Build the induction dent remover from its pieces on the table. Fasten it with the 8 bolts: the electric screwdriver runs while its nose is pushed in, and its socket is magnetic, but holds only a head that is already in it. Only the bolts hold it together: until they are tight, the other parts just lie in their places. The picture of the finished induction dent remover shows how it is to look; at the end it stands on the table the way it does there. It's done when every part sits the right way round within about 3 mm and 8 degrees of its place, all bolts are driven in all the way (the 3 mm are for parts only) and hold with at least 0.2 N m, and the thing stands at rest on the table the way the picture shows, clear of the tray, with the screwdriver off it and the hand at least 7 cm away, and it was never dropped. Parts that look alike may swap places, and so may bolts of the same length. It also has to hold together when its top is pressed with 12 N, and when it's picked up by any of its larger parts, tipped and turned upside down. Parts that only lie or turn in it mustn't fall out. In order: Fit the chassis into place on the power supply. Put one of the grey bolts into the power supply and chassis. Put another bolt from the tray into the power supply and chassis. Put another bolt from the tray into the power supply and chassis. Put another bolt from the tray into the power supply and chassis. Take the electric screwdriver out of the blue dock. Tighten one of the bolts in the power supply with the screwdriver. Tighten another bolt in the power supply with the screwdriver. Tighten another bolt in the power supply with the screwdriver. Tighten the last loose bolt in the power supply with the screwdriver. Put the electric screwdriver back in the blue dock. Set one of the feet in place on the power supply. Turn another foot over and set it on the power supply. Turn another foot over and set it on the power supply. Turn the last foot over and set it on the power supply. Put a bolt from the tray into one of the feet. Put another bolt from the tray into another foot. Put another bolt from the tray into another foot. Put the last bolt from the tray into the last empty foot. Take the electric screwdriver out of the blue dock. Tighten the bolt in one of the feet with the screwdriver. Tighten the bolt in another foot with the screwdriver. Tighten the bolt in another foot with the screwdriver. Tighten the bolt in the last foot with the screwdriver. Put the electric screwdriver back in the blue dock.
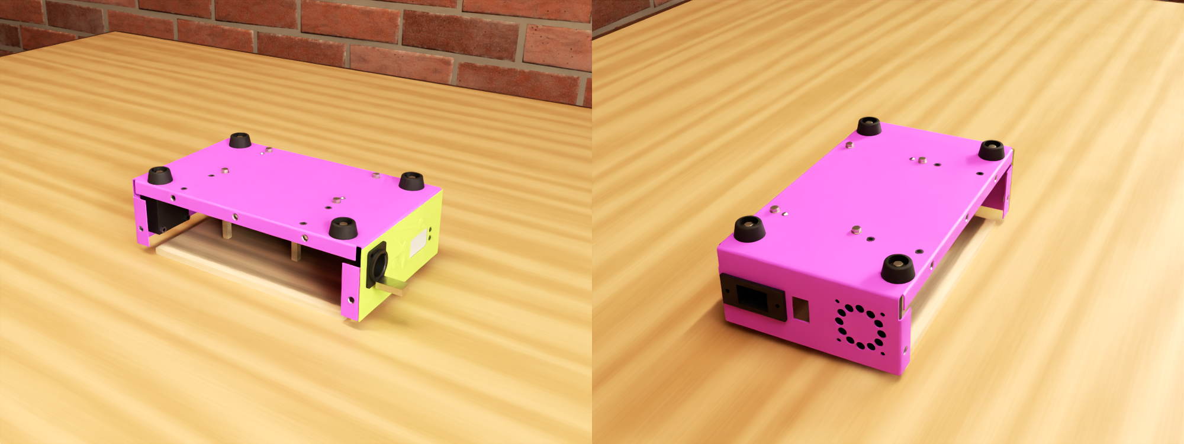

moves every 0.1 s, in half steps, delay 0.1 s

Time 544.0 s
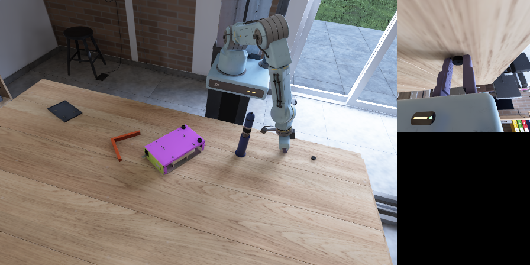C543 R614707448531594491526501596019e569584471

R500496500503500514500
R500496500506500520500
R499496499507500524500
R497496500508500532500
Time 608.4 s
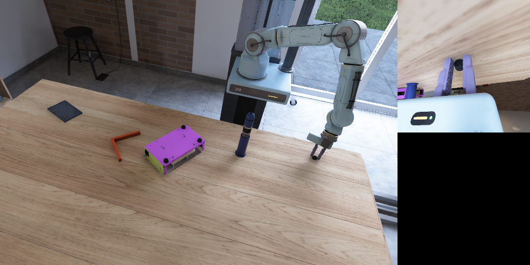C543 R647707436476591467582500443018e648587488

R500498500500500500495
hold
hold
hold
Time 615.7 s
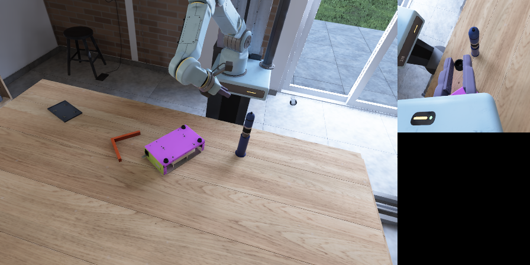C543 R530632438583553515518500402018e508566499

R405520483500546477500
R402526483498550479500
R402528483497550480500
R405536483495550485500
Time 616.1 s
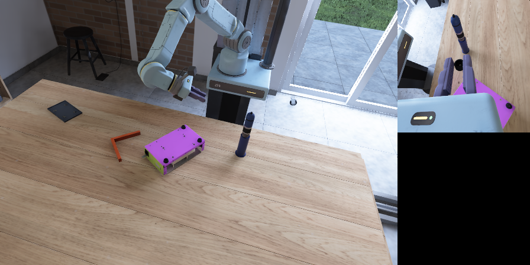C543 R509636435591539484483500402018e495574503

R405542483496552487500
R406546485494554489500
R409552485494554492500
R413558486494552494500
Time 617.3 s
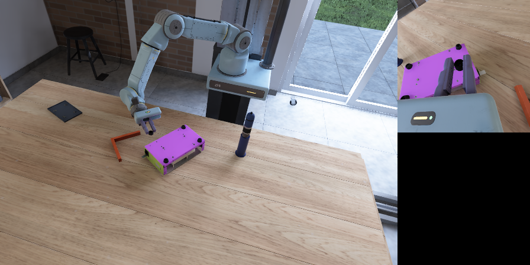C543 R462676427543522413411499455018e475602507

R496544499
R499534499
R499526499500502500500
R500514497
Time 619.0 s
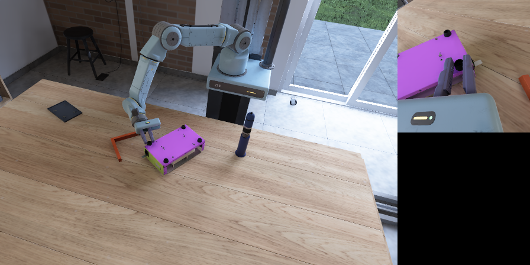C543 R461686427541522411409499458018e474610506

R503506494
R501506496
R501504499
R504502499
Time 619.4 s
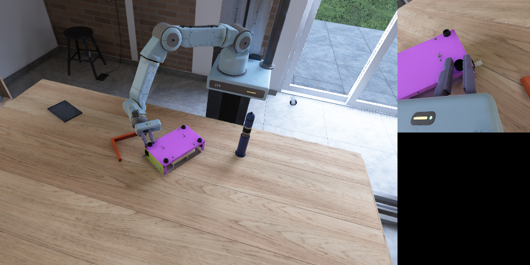C543 R461687426541522411409499458018e474610506

R504502499
R501504499
hold
R500500500
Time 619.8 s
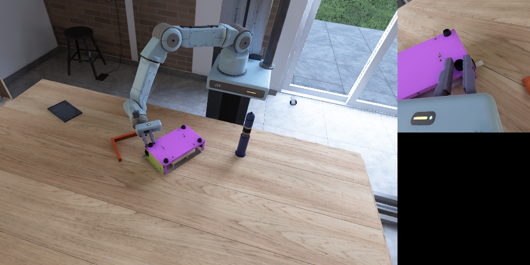C543 R462688426541521411409500458018e474611506

hold
hold
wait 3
R500500500500500500515
R500500500500500500503
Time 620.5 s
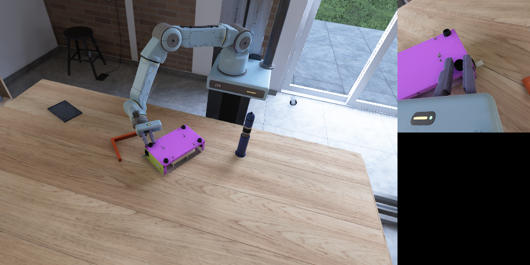C543 R462688426541522411409499458018e474611506

R500500500500500500506
hold
R497496500
R496488499
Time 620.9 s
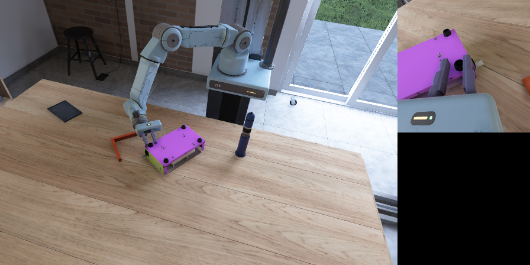C543 R462688426541522411409500458025e474610506

R499478499
R500482500
hold
hold
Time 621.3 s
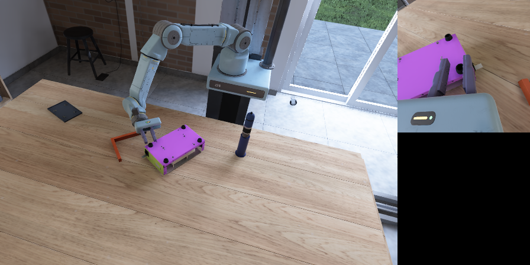C543 R461684425541522411409499458025e474608506

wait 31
R500494500
R500484500
R500470500
R500458500
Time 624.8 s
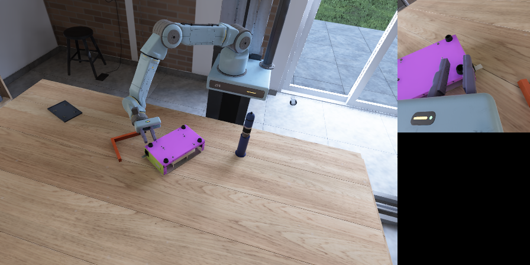C543 R461683425541522411409500458025e475607506

R501454499
R501458499
R500470500
hold
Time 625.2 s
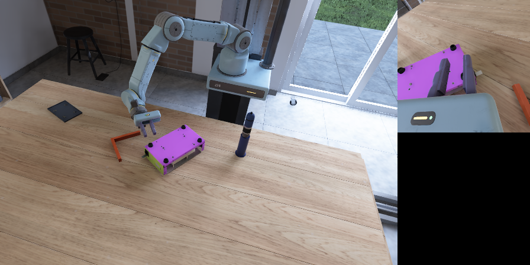C543 R462673425540522411409499459025e477598507

R500496500
hold
hold
hold
B500496500
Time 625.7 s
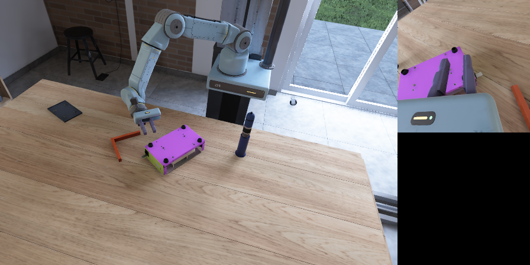C543 R462672425540522411409500458025e477597507

B499488500
B499478500
B500469500
B500462500
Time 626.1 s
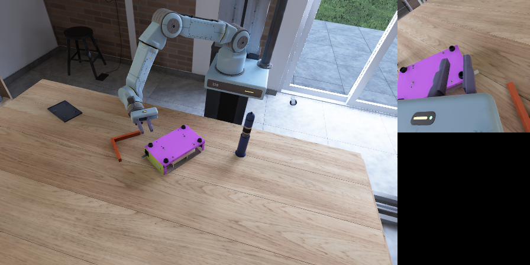C543 R457672427540522411409499458025e472597509

B500455500
B500448500
B499443500
B499439500
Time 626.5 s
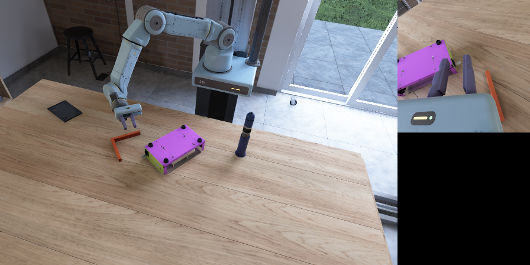C543 R436672433540522411409500458025e448597516

B500435501
B500434501
B500432500
B499432500
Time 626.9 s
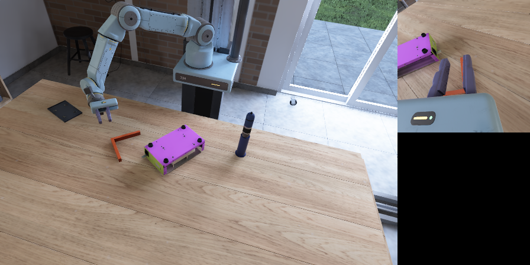C543 R412672439541522411409499458025e427597521

B499435500
B500437500
B500442500
R500500500 B499446500
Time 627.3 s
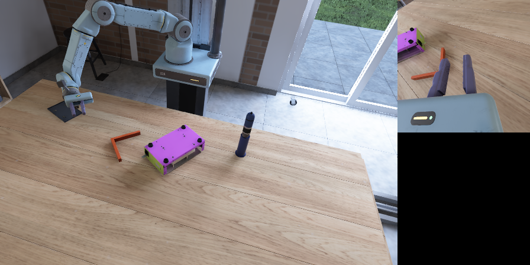C543 R384672447541522411409500458025e399597529

B499451500
B500458500
B500466500
B500474500
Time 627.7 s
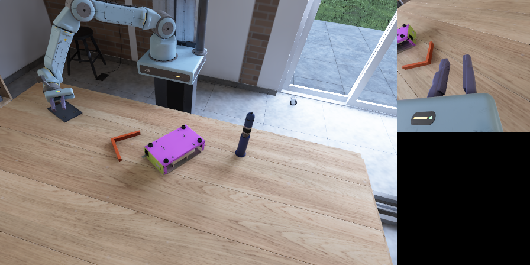C543 R363672453541522411409500458025e379598535

B500483500
B500491500
hold
hold
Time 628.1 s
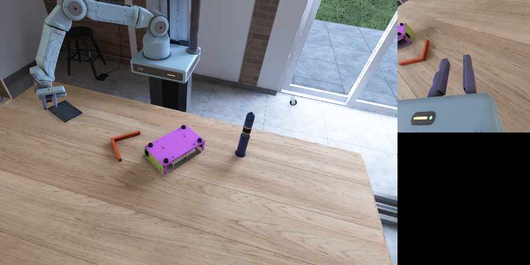C543 R355672455541521411409500458025e370598537

hold
hold
hold
hold
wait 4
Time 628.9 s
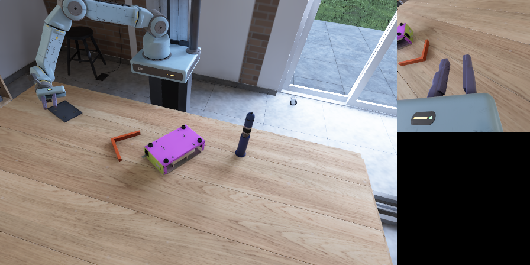C543 R355672455541522411409499458025e371598537

R500498500
R499490504504496501500
R497482509510490504500
R495480514514484508500
R492488520520478511500
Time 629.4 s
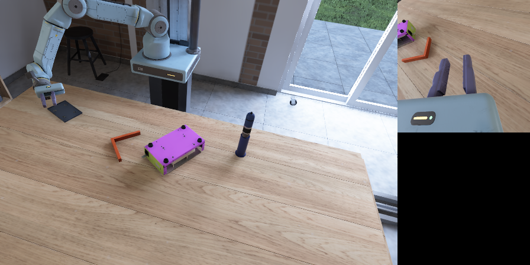C543 R355669457546529416412499452025e372594537

R491492524524474515500
R489498528526470519500
R488502533529464522500
R484506537530462526486
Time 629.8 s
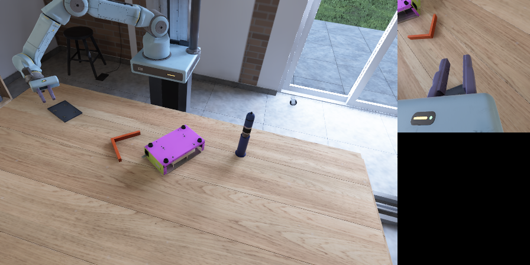C543 R353668462556547432423499436025e374592535

R484510537527462529500
R484512537526462531500
R482516538523460534500
R482518538522460535500
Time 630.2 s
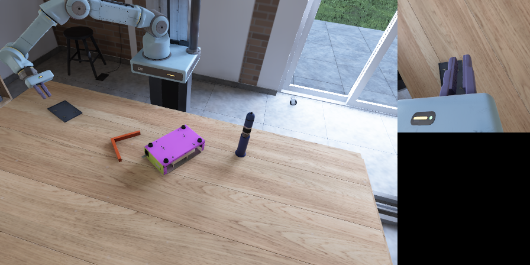C543 R349670470558571461445499417011e377593531

R479520539519460538500
R478520537516460538500
R478524537512460539500
R477526536511460541500
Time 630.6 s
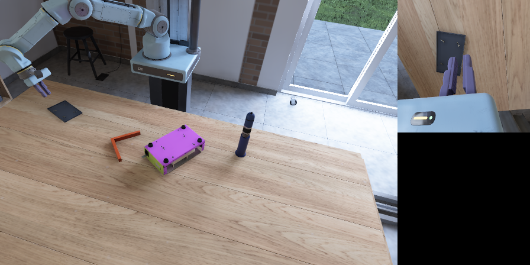C543 R344674479543589487472499404011e381592527

R478528531508462541500
R475534532505462541500
R478538529501464537500
R481540526499468533500
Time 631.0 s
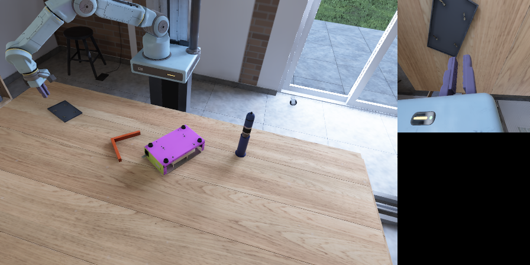C543 R339681486516599500500500400011e387587524

R482544522498472528500
R486546517496478524500
R492544511497486517500
R496540507499490510500
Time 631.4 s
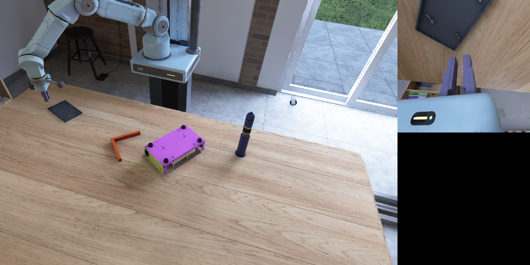C543 R335691490496600499520500402011e389586523

R497532503500494506500
R499522501
R501512501
hold
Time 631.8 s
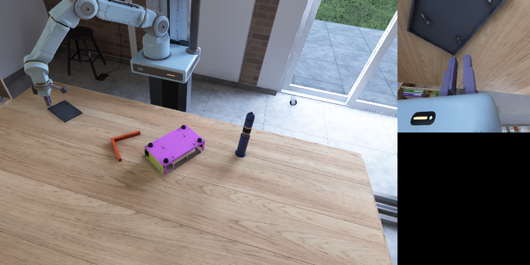C543 R335696491494600499523500403011e388589522

R500500500
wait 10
R501502501
R509508503500498500500
R513516504500496500500
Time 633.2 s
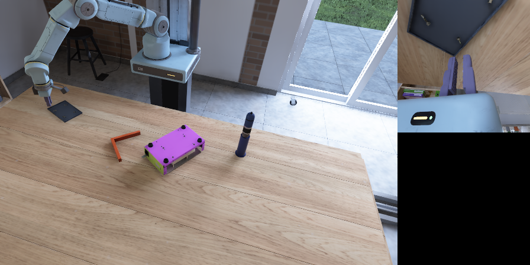C543 R335697491494600499523500403011e388589522

R516522504500494500500
R516526504
R514528505500496500500
R511526503
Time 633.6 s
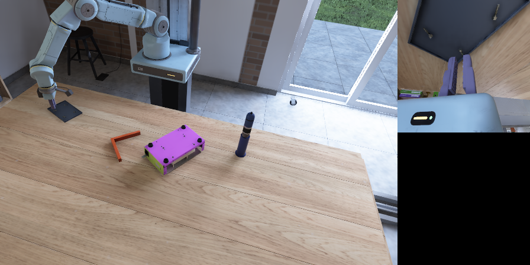C543 R339703492494600498527500404011e388590521

R504520501
R503518500
R501514501
R501510501
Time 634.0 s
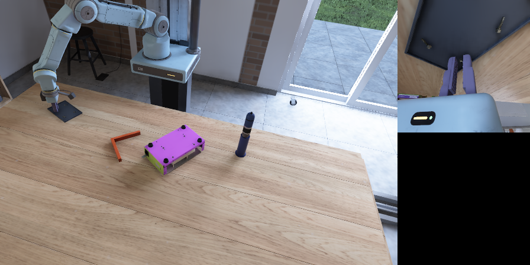C543 R339707492494600498527500404011e387593521

hold
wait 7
R500502500500500500489
hold
hold
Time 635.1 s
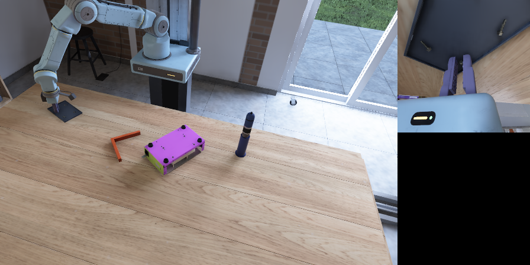C543 R339707492493600498527500404007e387593521

hold
hold
hold
hold
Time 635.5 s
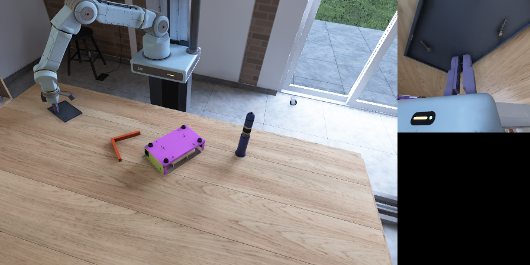C543 R339707492494600498527500404006e387593521

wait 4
R500500500
R500494500
R500486500
R504476499500498500500
R508470497501496499500
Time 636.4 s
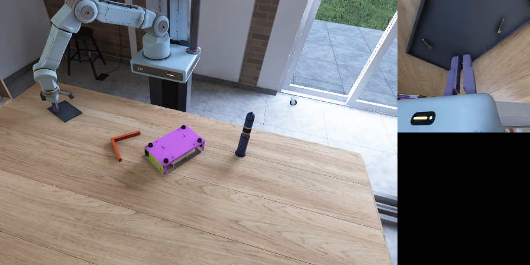C543 R340704492494600498528500404006e388591521

R518466495501490496500
R531468494501482493500
R544468492504476490500
R555470489507472487500
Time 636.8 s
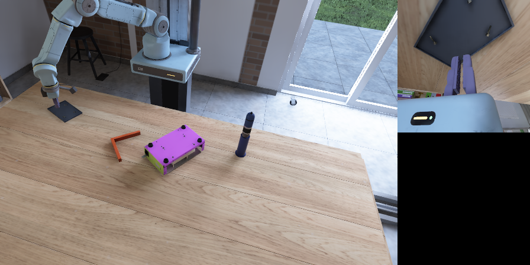C543 R345698491497600499537500407006e390586522

R565470485508466486500
R573472485510462484500
R583474483511456483500
R586478483512454484500
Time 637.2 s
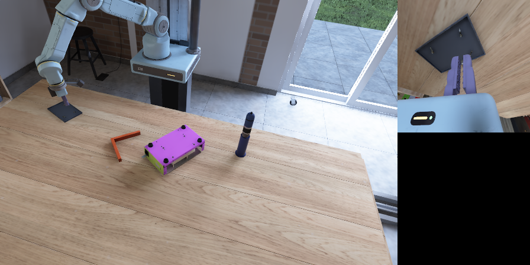C543 R359691488507600506560501420006e395580522

R589480483515450484500
R594480483518448484500
R592482483521450487500
R593482481521448490500
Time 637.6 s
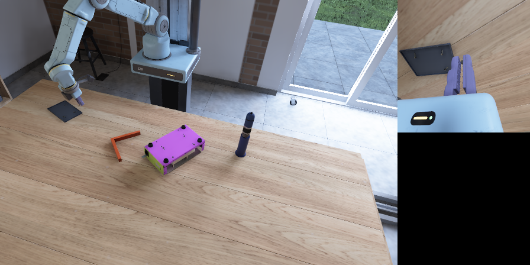C543 R379687484513597522585500448006e403577518

R593484481522448491500
R592486483524448493500
R589488483524448495500
R592488483523448497500
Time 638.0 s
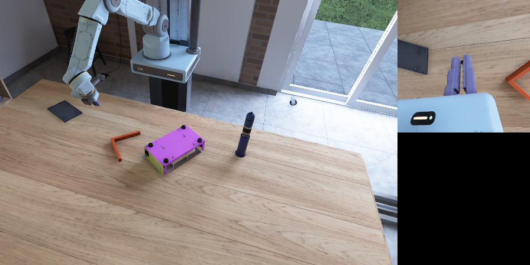C543 R401683480504589545599500490006e420578509

R593490481523448500500
R589492480524448504500
R587494479524448507500
R589492477523446508500
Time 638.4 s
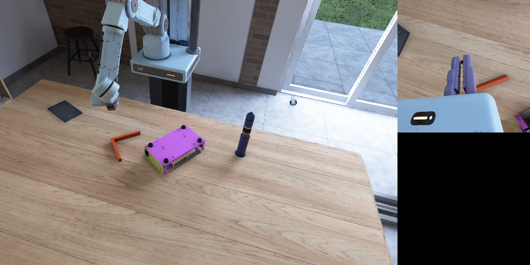C543 R421681476482580557596501529006e438581502

R589492477521446510500
R587492476520448511500
R586494477520450514500
R586496477519450515500
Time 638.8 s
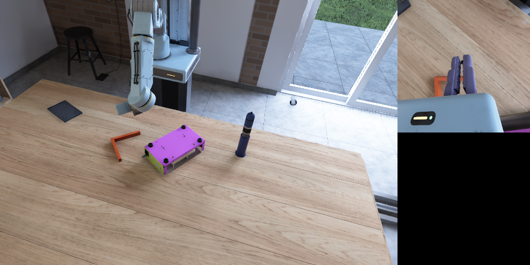C543 R438679471457570557580501560006e454585500

R587496473517448517500
R584494473514448517500
R587496470512446520500
R584498470510448521500
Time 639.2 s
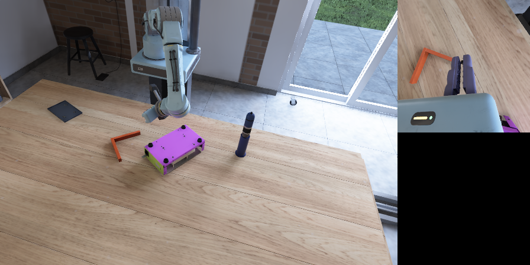C543 R457678465429556542551500586006e477592500

R587500470509448522500
R584500470506450523500
R583502472502452521500
R577504475500456520500
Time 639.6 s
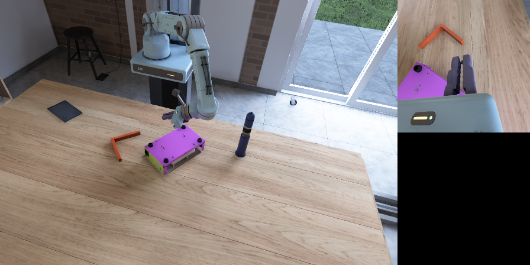C543 R478678458408539509510501600006e502602508

R567504476500462517500
R559506479500466514500
R551508482499472513500
R542510485497476511500
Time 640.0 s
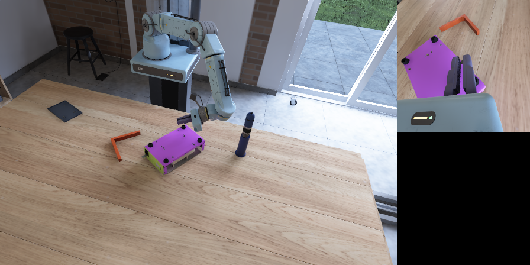C543 R492679453405528485484500599006e513608514

R530514490499482507500
R517514494499490504500
R508510497500496503500
hold
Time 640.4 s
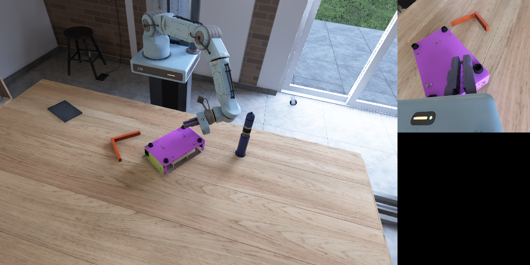C543 R496682452406524476475500597006e517612516

hold
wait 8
R500500503
R497500509
R496500510
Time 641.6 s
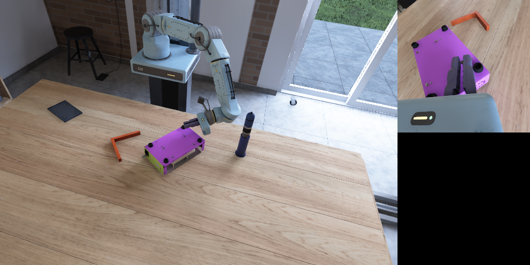C543 R496682452406524476475500597006e517613516

R496502510
R497502511
R497502511
R497502511
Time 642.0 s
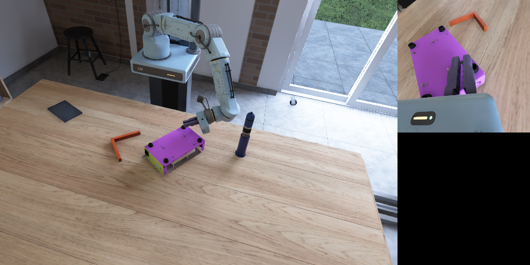C543 R496682455406524476475500597006e517610517

R496504510e494490497
R496502510
R496504510
R497508509
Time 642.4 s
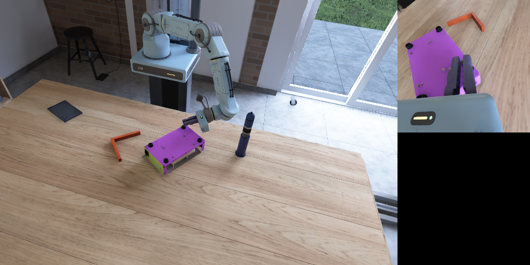C543 R495683457406524476475500597006e517609516

R499510504
R500510503
R501506501
R501504501
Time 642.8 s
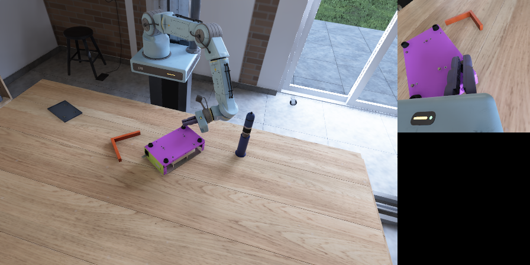C543 R494685458406524476475500597006e517610516

hold
R500502500
R500504500
hold
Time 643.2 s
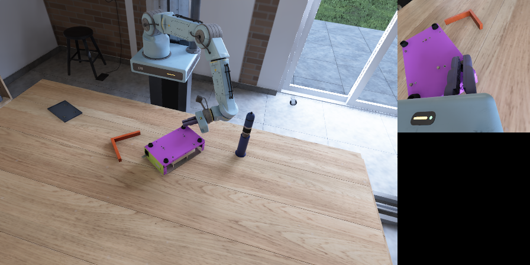C543 R495685458406524476475500597006e517610516

R500504500
hold
R500502500
R500502500
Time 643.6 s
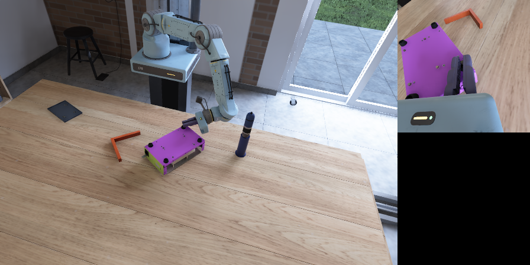C543 R495686458406524476475500597006e517611516

hold
hold
R500502500
hold
